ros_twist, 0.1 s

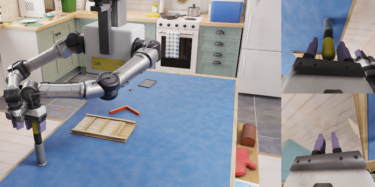R 480 -330 80, 0 0 -100, 26 96 0, 21. L 611 -88 196, -1 -1 -100, -1 -100 1, 56. Base. Camera 1513 772 877, -85 -34 -41, -38 93 0

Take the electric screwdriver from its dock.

right_twist: {linear: {x: 0.000, y: 0.000, z: 0.000}, angular: {x: 0.00, y: 0.00, z: 0.00}}
right_gripper: {position: 0.021}
left_twist: {linear: {x: -0.002, y: 0.002, z: -0.006}, angular: {x: 0.00, y: 0.00, z: 0.00}}
left_gripper: {position: 0.056}
cmd_vel: {linear: {x: 0.000, y: 0.000}, angular: {z: 0.00}}
